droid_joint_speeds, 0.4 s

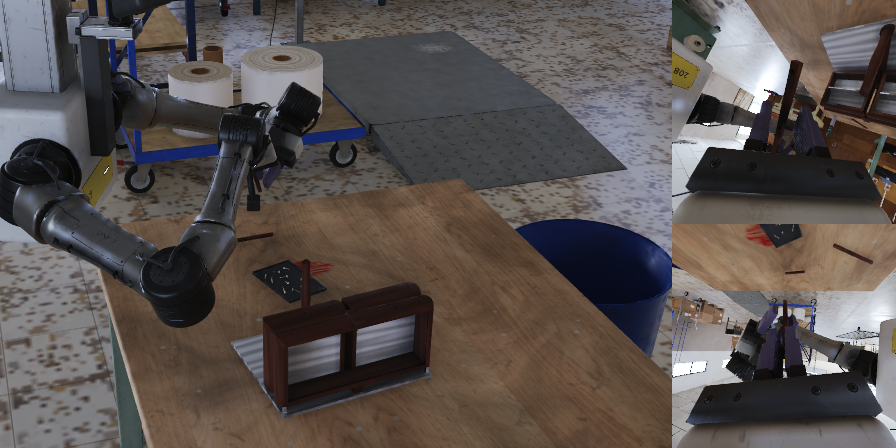R joints 79 39 -59 124 100 -70 -28, 406 -38 334, 0 71 -71, -93 -27 -27, 7. L joints 63 32 -49 113 113 -86 -21, 405 44 283, -39 -65 -65, 92 -28 -28, 30. Torso joints 264. Base. Camera 676 -1844 1174, -5 88 -46, 100 7 2

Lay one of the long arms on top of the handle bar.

[0.00, 0.00, 0.00, 0.00, 0.00, 0.00, 0.00, 1.00, 0.08, 0.07, 0.09, -0.09, 0.14, -0.12, -0.05, 0.68, 0.000, 0.000, 0.000, 0.000]
